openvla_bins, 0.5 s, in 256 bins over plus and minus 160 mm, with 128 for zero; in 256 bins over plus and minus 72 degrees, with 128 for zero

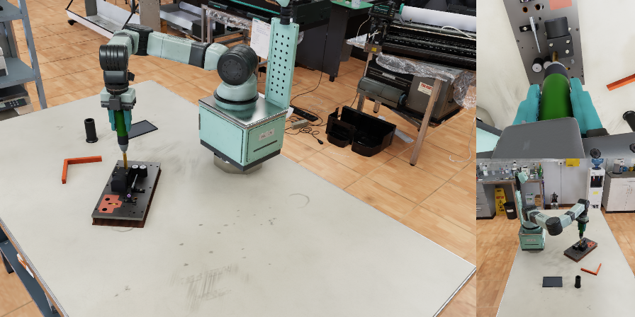R -365 -102 1378, -5 83 55, -100 -6 0, 34. Camera 933, 5 -84 -54

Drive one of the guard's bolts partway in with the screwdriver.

128 118 121 128 128 128 69
